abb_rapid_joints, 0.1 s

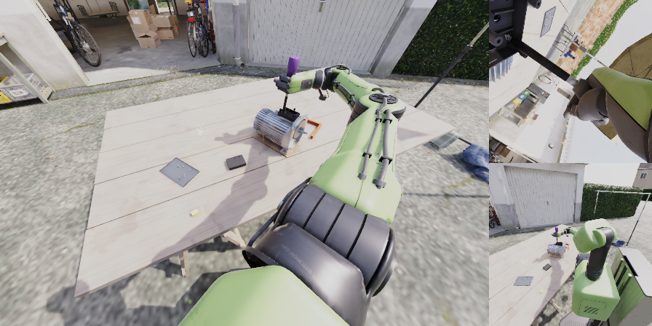R joints -7 87 41 82 -7, 458 -652 279, 100 -7 -6, 7 100 -7, 0, tips 10 59 120, 19 46 119, 5 46 75, -9 36 66. Torso joints 579. Base. Head -48 50. Camera 102 -58 570, 43 -48 -77, -74 -67 0
MoveAbsJ [-7.3,87.4,41.1,81.5,-7.2], vmax, fine, tool0;
g_MoveTo 0.0;
Set_thumb [10.5,58.6,119.6];
Set_index [19.2,46.0,119.1];
Set_middle [5.4,45.6,75.0];
Set_ring [-9.3,36.0,66.0];
Set_torso [578.9];
Set_base [0.0,0.0,0.0];
Set_head [-48.0,49.9];

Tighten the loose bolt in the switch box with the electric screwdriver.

MoveAbsJ [-7.7,87.4,41.3,81.4,-7.2], vmax, fine, tool0;
Set_thumb [20.5,84.6,103.6];
Set_index [20.3,34.6,112.8];
Set_middle [5.8,45.2,71.9];
Set_ring [-9.2,37.8,61.5];
Set_base [0.1,0.0,0.0];
Set_head [-47.9,50.0];
